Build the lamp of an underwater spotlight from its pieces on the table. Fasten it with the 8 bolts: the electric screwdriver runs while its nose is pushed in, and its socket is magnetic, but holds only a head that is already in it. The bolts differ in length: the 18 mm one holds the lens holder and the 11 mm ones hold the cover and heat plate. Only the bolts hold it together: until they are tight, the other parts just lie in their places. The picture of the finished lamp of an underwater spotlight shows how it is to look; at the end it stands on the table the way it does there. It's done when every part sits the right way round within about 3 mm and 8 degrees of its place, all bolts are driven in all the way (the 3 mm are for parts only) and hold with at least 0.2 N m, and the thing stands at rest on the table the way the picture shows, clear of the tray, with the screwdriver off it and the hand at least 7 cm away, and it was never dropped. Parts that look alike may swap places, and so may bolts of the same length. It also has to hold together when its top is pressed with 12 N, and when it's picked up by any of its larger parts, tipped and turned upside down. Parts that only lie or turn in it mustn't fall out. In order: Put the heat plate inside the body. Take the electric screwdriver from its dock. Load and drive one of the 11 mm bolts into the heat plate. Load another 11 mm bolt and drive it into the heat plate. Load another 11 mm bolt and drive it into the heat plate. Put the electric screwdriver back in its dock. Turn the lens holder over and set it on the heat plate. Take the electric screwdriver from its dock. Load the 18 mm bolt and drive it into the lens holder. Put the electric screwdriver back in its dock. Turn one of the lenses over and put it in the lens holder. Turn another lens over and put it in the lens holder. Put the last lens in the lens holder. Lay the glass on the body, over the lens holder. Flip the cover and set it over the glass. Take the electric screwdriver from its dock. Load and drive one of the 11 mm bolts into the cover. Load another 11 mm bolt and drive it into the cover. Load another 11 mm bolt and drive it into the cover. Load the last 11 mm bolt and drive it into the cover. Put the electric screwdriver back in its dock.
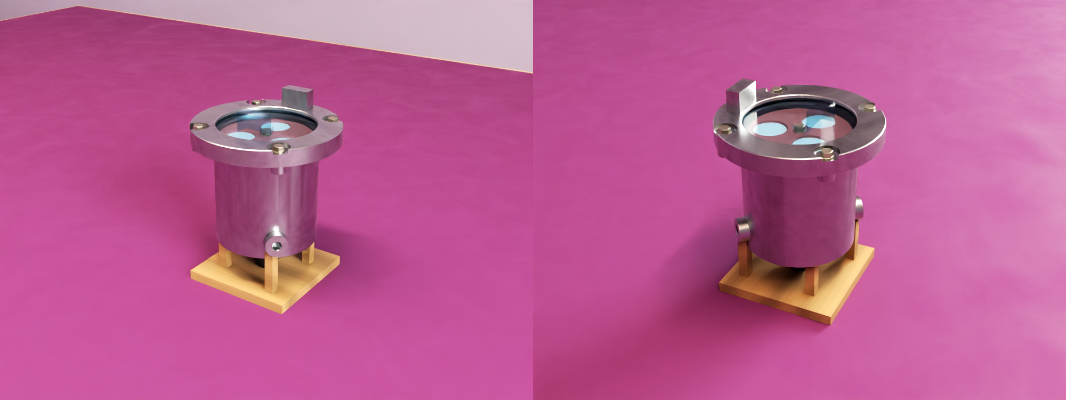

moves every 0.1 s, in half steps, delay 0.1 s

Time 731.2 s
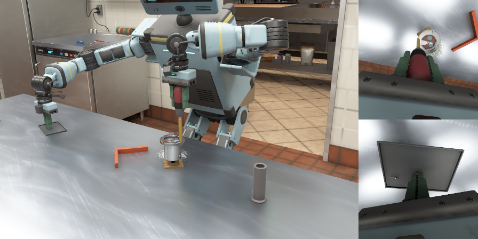C520 R342658659500600500578500438002e381591725 L497602557500600501419500559036e573545558

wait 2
L500504500
L500500500
L500496500
L500494500
L500492500
L498490500
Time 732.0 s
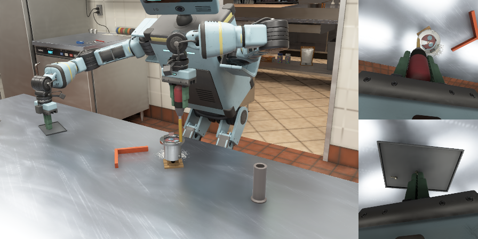C520 R342658659500600500578500438002e381591725 L497601556500600501419500559036e574545558

hold
hold
hold
L500498500
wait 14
R500494500 L498494502
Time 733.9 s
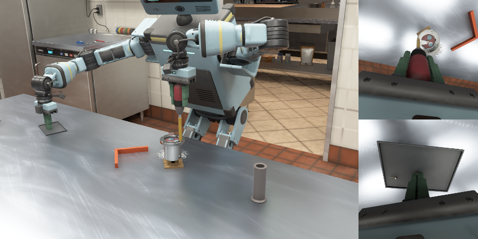C520 R342658659500600500578500438002e381591725 L497600557500600501420500559036e573544558

R500486500 L496486503
R506470499498502498500 L493470507
R517458493495508497500 L490458512
R536456482490518489500 L484444515
R558458469485526482500 L480436517e480464511
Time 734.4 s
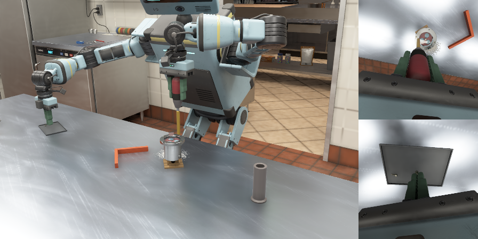C520 R344651658502600498576497435002e381589726 L495593558500600501419500559036e572542559

R577460460482536475500 L479430520
R590462453479542471500 L479430522
R597466450481544467500 L474438526
R597466448482542462500 L467452534
R599466448484542460500e504498514 L458464541e458470515
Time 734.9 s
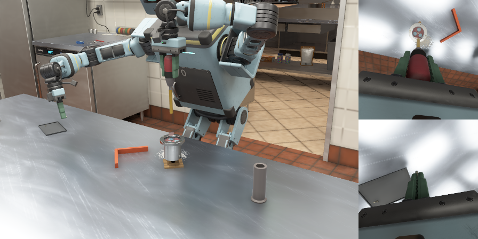C520 R367641646522595476543469415002e382588731 L488576565500600501419500559036e565533562

R599466450485542458500 L453472546
R599466450489540455500 L449478551
R599464448491538455500 L447482551
R599462448491536453500 L447484551e447478521
R599462448493534453500 L447484551
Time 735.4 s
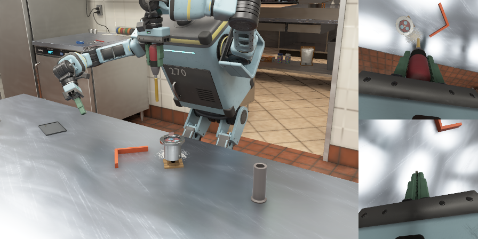C520 R394631632544577454493452413002e383590734 L475569578501600501420500559036e551527566

R599462450494530450500 L448484553
R598460452496528448500 L448486553
R596458452498526446500e501520484 L445484551e446484531
R595458451499524445500 L445484551
R596458452499522445500 L451488546
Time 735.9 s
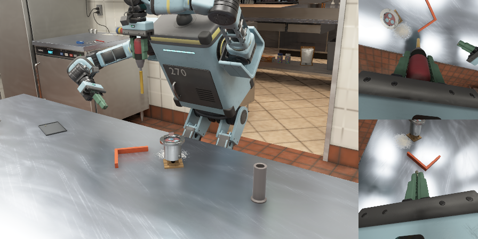C520 R421620619560550438449464422002e384595731 L460565592501600501419500559036e536522573

R594460453501518445500 L456496541
R590462453502514449500 L467504534e469496521
R584468456501510453500 L477510524500500502500
R567474461501508467500 L488514512
R547482466501504482500 L497518505
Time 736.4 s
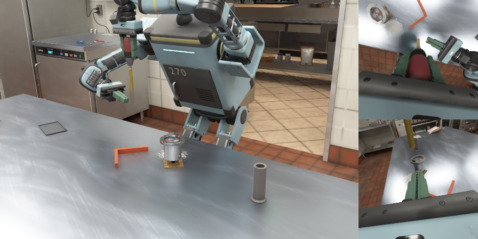C520 R445610607568520429429496430002e386605720 L450566602500600501419499559036e524521580

R528488475501502492500 L500512502
R516496485 L500508500
R507500493
R502500498
R500500500
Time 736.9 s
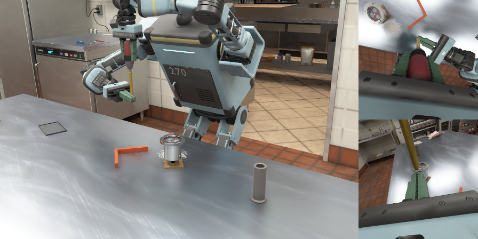C520 R451608602568517428427500431002e387607713 L450569602500600501419499559036e524522579

L500498500
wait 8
L502500500
L504504501
L504508501
R500498500 L504510501
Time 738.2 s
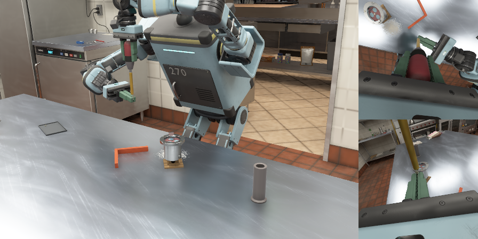C520 R451608602568517428427500431002e387606713 L451570602500600501420499559036e524522579

L504508499
L502506500
L502506500
L502508502
L502508502
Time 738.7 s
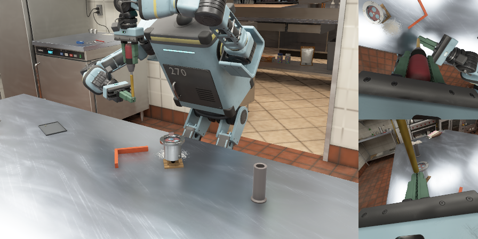C520 R451609602568518429427500431002e387606713 L451572602500600501419499559036e525523578

R500496500498500498500 L500510500
L500510500
R500494500
L502506502
hold
